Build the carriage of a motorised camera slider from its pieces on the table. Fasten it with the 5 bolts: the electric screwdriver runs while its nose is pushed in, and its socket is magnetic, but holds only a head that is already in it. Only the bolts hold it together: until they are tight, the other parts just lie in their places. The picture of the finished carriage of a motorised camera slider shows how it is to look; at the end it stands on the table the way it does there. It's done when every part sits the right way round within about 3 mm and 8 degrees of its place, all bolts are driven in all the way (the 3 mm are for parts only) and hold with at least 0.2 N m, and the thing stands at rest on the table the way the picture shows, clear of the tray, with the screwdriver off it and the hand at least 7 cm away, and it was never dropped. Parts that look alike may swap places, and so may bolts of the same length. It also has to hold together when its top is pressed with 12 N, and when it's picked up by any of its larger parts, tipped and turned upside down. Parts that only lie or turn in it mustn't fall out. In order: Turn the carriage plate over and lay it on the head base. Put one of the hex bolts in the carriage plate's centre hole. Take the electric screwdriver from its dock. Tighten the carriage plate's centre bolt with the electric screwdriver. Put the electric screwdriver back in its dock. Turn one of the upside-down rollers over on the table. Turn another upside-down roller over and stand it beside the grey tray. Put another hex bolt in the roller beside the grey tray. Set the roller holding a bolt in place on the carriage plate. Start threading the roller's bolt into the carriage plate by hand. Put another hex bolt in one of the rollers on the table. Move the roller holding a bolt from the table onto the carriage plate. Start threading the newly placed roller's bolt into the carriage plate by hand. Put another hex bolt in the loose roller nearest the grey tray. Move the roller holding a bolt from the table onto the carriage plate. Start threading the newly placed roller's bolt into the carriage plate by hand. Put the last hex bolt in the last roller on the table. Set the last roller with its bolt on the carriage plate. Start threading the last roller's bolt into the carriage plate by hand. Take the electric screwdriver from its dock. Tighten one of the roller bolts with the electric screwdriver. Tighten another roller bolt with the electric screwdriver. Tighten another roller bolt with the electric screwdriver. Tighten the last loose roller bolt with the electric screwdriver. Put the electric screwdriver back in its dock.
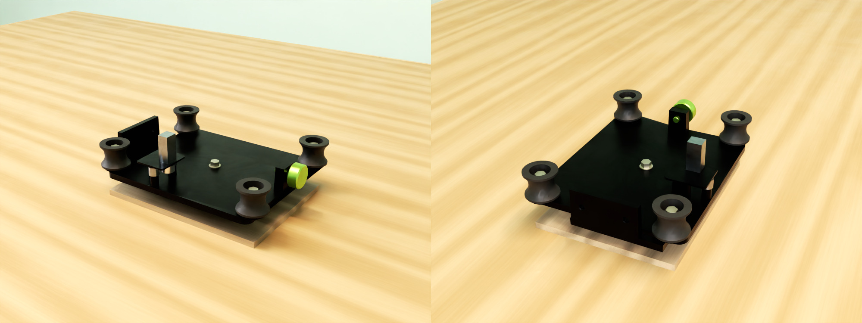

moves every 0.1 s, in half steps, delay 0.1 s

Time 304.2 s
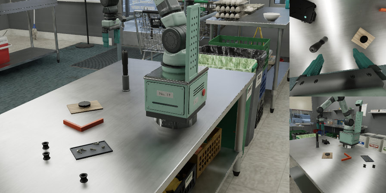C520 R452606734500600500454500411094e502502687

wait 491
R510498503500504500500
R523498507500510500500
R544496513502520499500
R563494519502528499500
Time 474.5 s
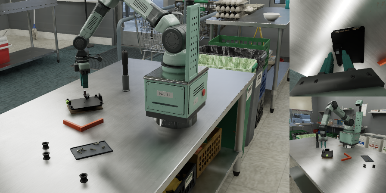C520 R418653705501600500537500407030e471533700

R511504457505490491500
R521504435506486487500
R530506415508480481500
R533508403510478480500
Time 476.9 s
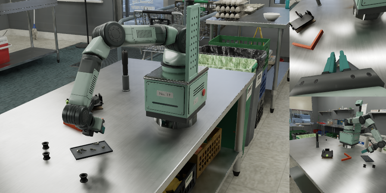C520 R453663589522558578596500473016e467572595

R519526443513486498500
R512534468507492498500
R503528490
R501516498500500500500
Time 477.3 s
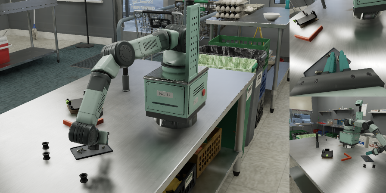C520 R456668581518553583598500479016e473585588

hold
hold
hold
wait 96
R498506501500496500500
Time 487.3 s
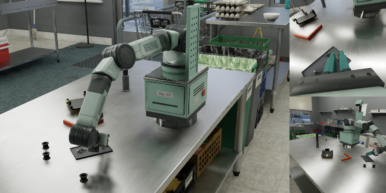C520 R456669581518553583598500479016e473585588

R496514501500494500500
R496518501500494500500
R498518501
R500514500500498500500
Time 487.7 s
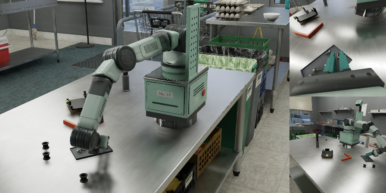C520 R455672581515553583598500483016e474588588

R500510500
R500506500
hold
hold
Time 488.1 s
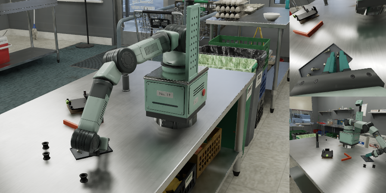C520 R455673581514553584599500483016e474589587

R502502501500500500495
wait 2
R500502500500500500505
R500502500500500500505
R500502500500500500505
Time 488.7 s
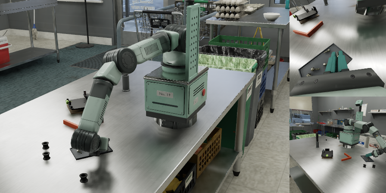C520 R455673581514553584599500483009e475589587

R499502502500500500505
hold
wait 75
R500496500
R498480501
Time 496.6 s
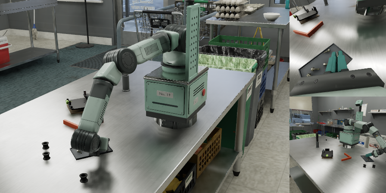C520 R455673581514553584599500483008e475589587

R486466511496502501500
R466464529487508502500
R444474548478512504500
R428484560473514507500e438428575
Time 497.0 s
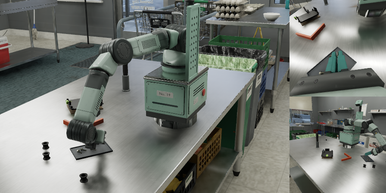C520 R449667586517560578598500479008e468577593

R422490566470514508500
R421492574469514507500
R426492580468514509500
R435494585468516509500
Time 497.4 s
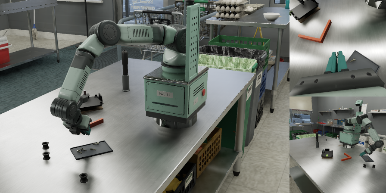C520 R433665601520576562595500469008e457564611

R444494590467516511500
R453492593467516511500
R459488596469516514500
R465490594469518514500
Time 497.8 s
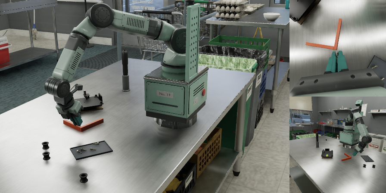C520 R423664620519589541591499459008e452550633

R467490597468518516500
R466490598468516516500
R466490600470516518500
R468494601470518518500
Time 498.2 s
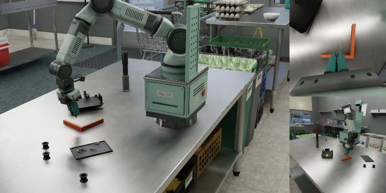C520 R417662641512598518585499448008e453541657

R475496597471516519500
R483496606471516520500e532484631
R494494603471516520500
R503494609473518519500
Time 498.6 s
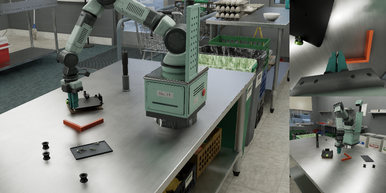C520 R413661661499600497579499439008e459537682

R510496605475516520500
R516498605477514520500
R520496600477514520500
R521496590480514519500
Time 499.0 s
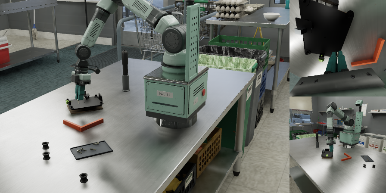C520 R416660682484597481572499431008e473538707

R519504575483512516500
R514518544489506509500
R506524521
R501516504
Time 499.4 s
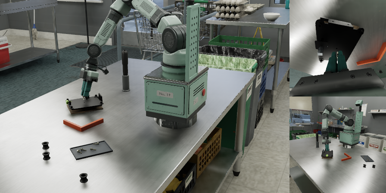C520 R419663693475593474568498427008e483544721

hold
R500500500
hold
hold
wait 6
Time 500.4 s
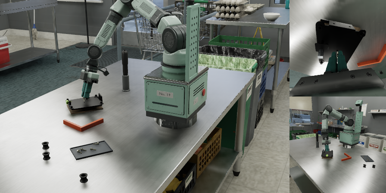C520 R419663693475593474568498427008e482544721

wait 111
R500502500
R501506502
R501508502
R501508502
hold
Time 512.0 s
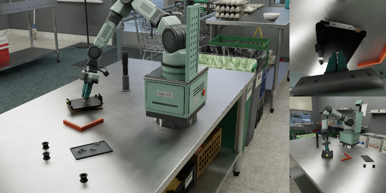C520 R419665693475593474568498427008e482545721

R500504500
hold
hold
hold
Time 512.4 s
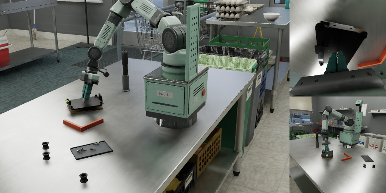C520 R419665693475593474568498427008e482546721

R500502500
hold
hold
R500502500
hold
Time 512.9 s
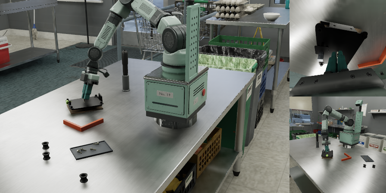C520 R419666693475593474568498427008e482546721

hold
R500502500
R500504500
R500504500
R500504500
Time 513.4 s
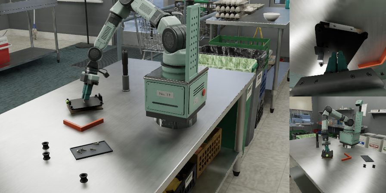C520 R419666693475593474568498427008e481546722

R500506500
R500506500
R500506500
R500504500
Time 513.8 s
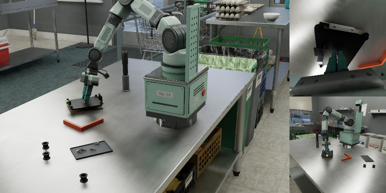C520 R419667693475593474568498427008e481547722

hold
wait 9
R500500500500500500514
R500500500500500500507
hold
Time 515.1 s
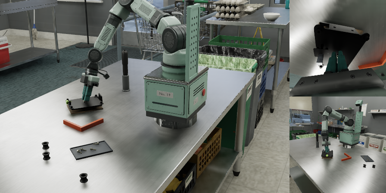C520 R419668693475593474568498427009e481547722

hold
R500494500
R500482500
R498472499
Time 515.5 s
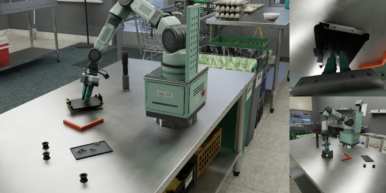C520 R419667693475593474568498427015e481546721

R499470498
R501478498
hold
hold
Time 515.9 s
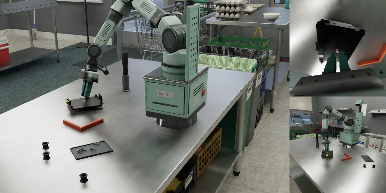C520 R419662693475593475568498427015e483543721

R501500498
hold
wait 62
R501492502502502501500
R505478510505502497500
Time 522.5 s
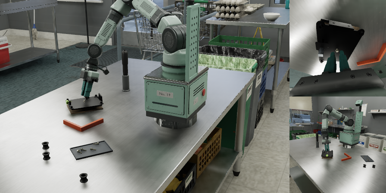C520 R419662693475593474568498427015e483542721

R515460521507506492500
R523440534510510486500
R530428545513516483500
R536422555516522482500
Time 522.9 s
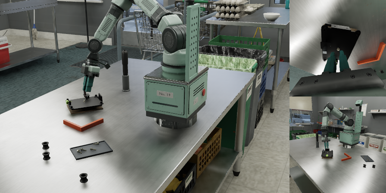C520 R423652698480596481564498423015e487531716

R538424562514530481500
R534434560512532483500
R532440562509536484500
R530444561507536485500
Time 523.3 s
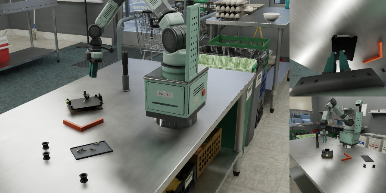C520 R430638710490599493547499412015e493519708

R526448558505536489540
R527450556503538489540
R529452555503540490540
R531456555502540492540
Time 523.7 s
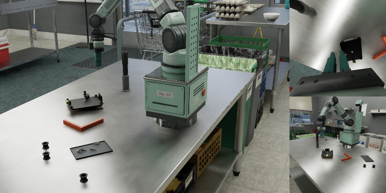C520 R436627722497600498521499402024e498514705

R533458556502538494500e529486502
R535460558501538496500
R540464560501540498500
R544468555501540498500
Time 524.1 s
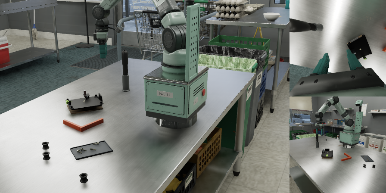C520 R443618734500600500493500400056e504511705

R554472558501538498500
R563474567500536500500
R571482569500532500500
R573490564500526500500
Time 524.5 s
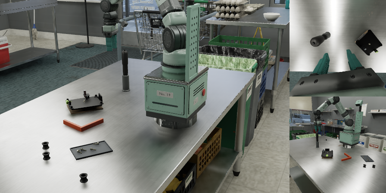C520 R455612746501600500467500406056e510509706

R562498550502516501500
R545502537502510501500
R529502521
hold
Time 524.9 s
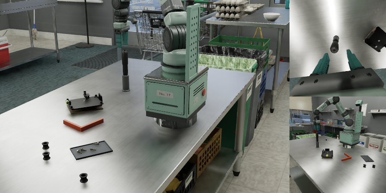C520 R467612756500600500457500410056e515508707

R502500501
hold
hold
hold
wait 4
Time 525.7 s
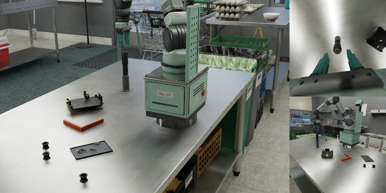C520 R467612756500600500457500410056e515508707

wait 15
R500504500500500500494
R499520502
R501542502
R500564500
R500576500
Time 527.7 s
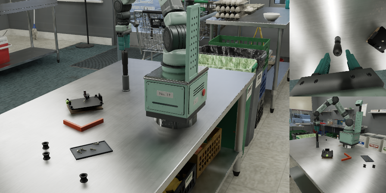C520 R467620756500600500457500410050e513511711

R500574500
R502564499
R500546500
R500530500
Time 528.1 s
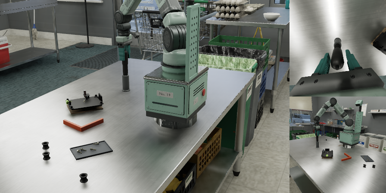C520 R468633756500600500457500410050e510517716

hold
R500504500
R499500502500500500460
R500500500500500500460
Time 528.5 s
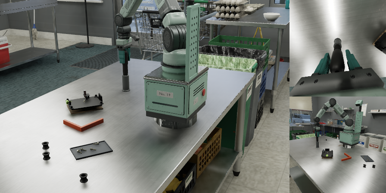C520 R467635756500600500457500410046e509518717

R500500500500500500460
R500500500500500500465
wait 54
R500498500
R500486500
R498468499
